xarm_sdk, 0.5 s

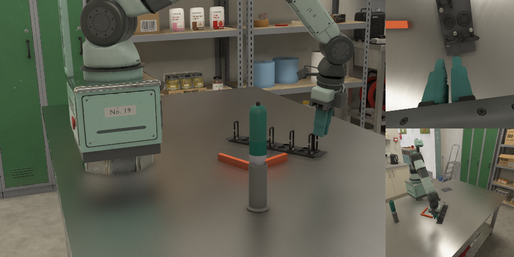R 512 -188 81, -6 16 -99, 85 52 3, 11. Camera -203 -1332 449, 29 92 -26, 95 -31 -3
arm.set_servo_cartesian([511.7, -188.4, 80.9, 178.3, -9.5, 122.0])
arm.set_gripper_position(99)

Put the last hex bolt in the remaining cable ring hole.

arm.set_servo_cartesian([496.6, -165.4, 94.7, 177.9, -6.9, 122.4])
arm.set_gripper_position(136)
